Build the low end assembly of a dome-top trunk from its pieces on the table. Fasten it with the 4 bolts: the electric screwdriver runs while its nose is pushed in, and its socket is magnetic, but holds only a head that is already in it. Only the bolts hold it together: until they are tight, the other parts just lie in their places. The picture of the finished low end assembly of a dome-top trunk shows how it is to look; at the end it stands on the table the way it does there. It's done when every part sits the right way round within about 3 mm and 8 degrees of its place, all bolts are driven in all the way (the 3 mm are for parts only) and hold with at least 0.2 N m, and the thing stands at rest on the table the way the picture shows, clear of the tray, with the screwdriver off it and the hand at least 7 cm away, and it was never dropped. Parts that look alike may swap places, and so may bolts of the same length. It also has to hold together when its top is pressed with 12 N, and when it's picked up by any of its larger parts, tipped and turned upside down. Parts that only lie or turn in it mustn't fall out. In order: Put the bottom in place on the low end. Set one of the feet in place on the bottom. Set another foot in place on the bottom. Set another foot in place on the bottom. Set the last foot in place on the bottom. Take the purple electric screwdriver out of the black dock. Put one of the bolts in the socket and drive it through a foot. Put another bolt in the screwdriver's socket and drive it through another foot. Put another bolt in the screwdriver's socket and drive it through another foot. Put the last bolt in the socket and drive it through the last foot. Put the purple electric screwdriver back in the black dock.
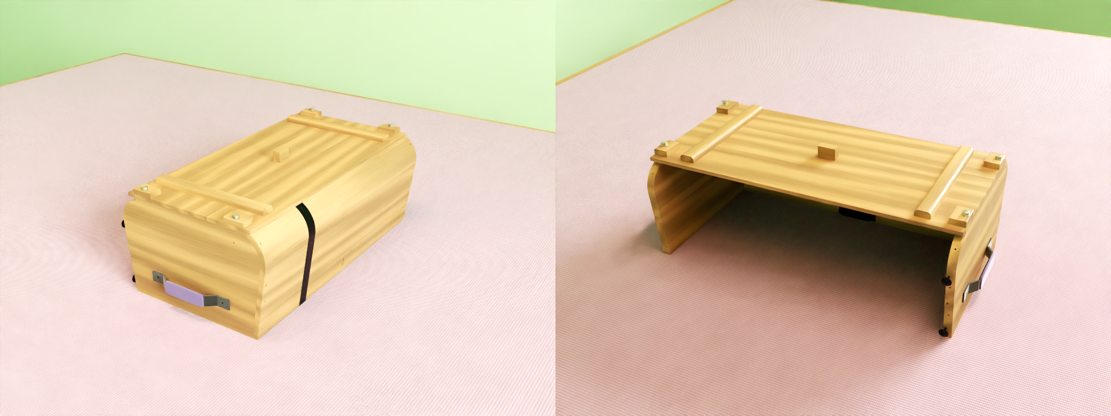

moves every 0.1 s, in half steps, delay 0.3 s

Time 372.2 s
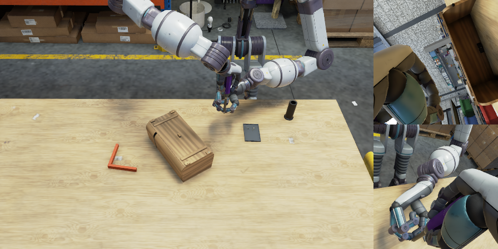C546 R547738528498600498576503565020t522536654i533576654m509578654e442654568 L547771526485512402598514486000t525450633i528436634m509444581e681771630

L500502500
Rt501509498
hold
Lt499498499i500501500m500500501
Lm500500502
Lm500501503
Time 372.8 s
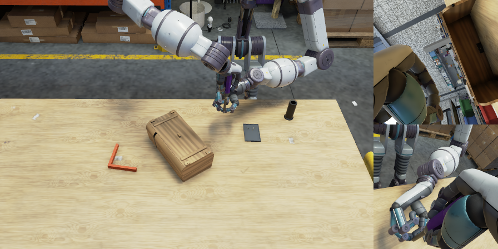C546 R547738528498600498576503565020t522536654i533576654m509578654e442654568 L547771526485512402598514486000t525450633i528436634m509444579e681771630

Lm500501503
Lt500499499m500501503
Lm500500503
Li500500501
R500490500t502514497i499496499m500493498 Lm500500502
R500482500t502517495i499494498m500492497
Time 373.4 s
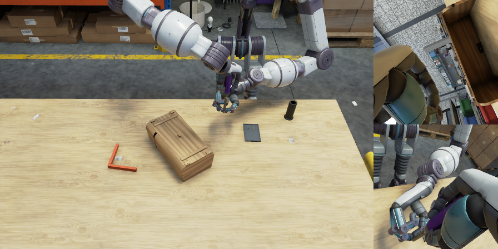C546 R547738528498600498576503565020t522536654i533576654m509578654e442654568 L547771526485512402598514486000t524450633i528436634m509446584e681771630

R502472500
R502470500e502484502
R506472500
R508476500 Lm500500501
R508486502
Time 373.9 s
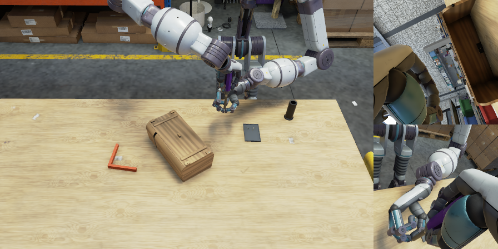C546 R547732527498600498576503565019t523537653i533576654m509578655e442652568 L547771526485512402598514486000t524450633i528435635m509446586e681771630

R504492500t500516496m500491497
hold
hold
hold
hold
